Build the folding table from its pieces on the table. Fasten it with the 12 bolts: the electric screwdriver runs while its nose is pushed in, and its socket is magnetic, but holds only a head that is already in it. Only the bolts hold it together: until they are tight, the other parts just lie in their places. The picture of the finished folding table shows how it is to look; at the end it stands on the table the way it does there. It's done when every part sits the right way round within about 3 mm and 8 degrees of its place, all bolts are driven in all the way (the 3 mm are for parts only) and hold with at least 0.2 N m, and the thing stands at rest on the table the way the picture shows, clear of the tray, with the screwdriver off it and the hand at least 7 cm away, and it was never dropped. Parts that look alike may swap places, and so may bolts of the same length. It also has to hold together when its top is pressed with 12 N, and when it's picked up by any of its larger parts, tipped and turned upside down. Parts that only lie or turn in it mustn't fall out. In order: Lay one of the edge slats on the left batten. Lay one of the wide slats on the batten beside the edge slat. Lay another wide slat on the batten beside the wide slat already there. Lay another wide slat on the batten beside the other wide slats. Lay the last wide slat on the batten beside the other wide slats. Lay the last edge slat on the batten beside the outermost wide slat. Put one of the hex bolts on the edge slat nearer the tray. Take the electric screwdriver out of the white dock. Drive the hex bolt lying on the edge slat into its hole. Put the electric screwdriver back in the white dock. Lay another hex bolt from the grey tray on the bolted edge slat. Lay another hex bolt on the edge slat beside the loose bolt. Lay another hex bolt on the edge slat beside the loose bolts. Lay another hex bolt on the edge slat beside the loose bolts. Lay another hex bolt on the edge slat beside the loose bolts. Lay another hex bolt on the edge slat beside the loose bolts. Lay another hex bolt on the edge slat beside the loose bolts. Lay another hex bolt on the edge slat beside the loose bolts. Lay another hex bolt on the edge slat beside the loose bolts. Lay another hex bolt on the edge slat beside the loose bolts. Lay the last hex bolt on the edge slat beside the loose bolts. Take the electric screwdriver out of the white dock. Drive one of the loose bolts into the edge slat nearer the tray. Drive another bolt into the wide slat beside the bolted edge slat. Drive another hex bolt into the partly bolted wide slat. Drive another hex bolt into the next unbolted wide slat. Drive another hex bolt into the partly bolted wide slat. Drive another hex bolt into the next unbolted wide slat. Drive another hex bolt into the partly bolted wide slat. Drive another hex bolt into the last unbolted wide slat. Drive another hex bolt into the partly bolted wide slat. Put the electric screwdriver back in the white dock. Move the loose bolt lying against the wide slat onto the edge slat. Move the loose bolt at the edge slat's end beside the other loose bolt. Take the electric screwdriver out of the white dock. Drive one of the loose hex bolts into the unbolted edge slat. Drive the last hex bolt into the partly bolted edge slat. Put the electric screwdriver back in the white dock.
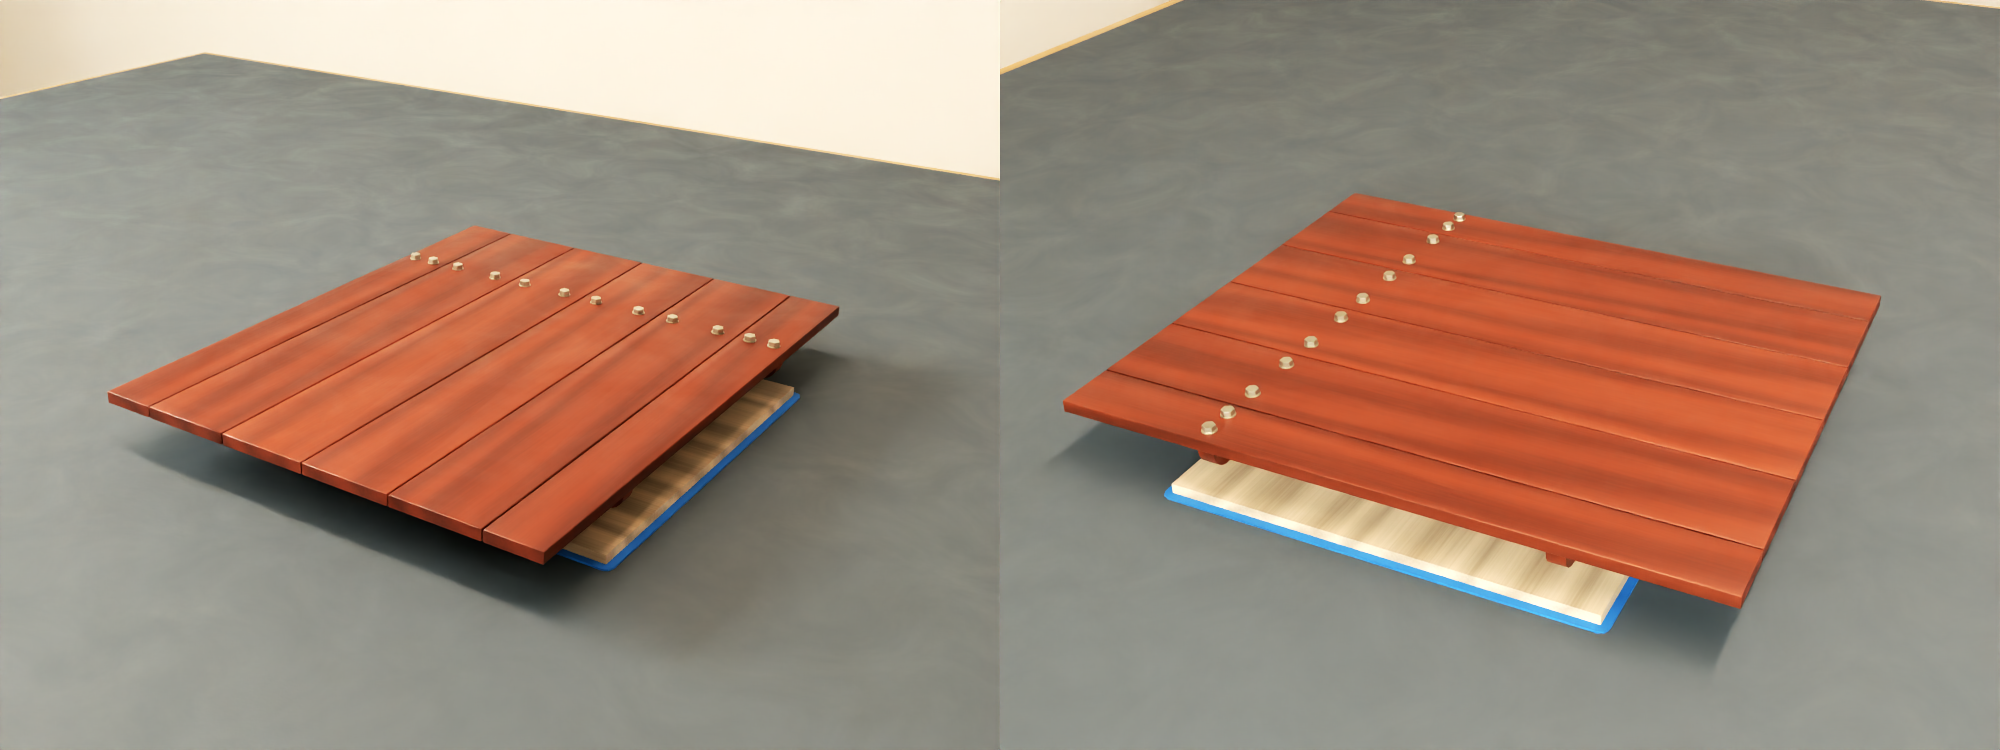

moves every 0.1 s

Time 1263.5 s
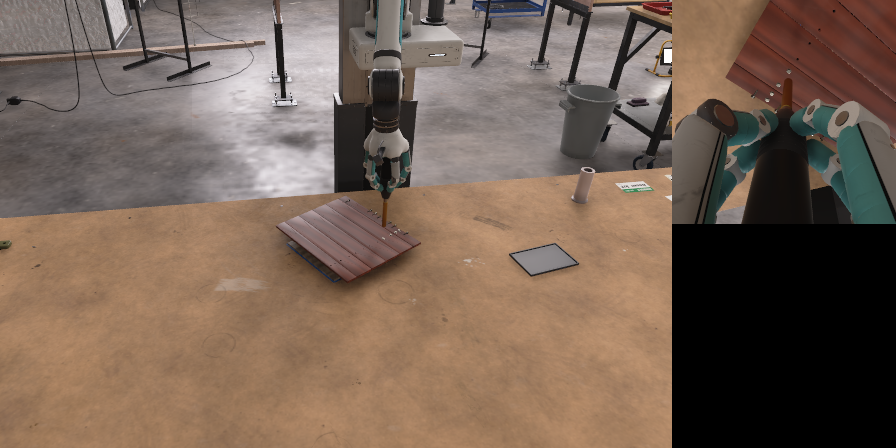C534 R530666535505600504464499593027t500479647i520494646m512517647r487518647l479493647e533533607

hold
hold
hold
Rr519469475
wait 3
Rm480472476
Ri467509477
Rl534513475
hold
hold
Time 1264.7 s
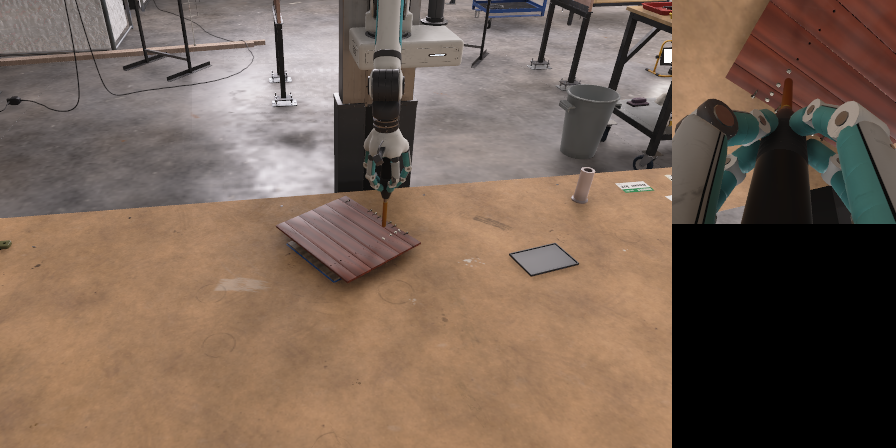C534 R530666535505600504464499593027t500479647i520493646m513517647r487518647l479493647e533533607

Rr518469475
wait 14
Rl534513474
Rr518468475
hold
hold
Rl534513475
hold
Ri468508477
hold
Rt499526484
Rt499526484
R500498501500499500500t499526484
R501498503499494501500t499526484
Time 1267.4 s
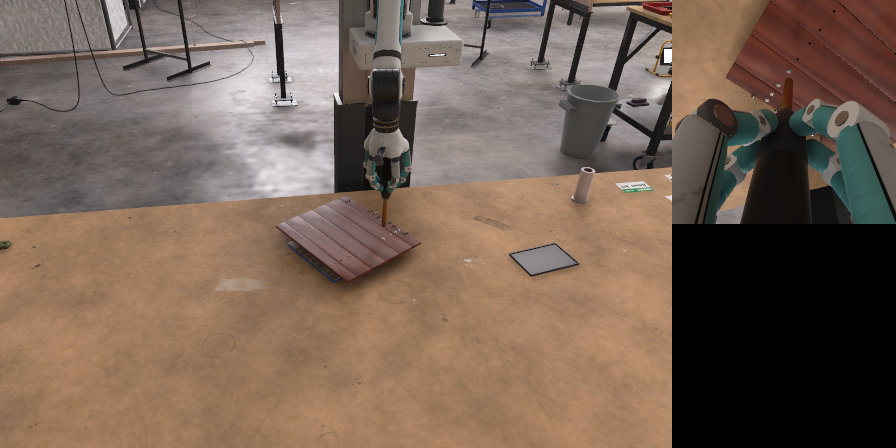C534 R530666535505600504464499593027t500479647i520493646m512517647r487518647l479493647e533533607

R502498506498487502500t499526484l534514474
R504498511496477504500t499526484
R505498514495468506500t499526484
R507499516495463507500t499526484
